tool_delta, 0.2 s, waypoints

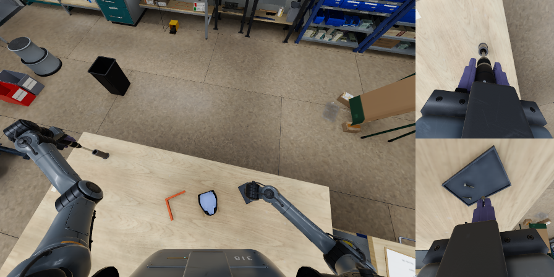R 278 921 7, 27 96 1, -5 0 100, 2. L -732 684 245, -16 98 13, 66 0 75, 34. Base. Head 0 69. Camera 970, 0 93 36, 100 0 0

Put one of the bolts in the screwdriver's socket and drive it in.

R494500478500500500498 L500500499500500500466 B500500500
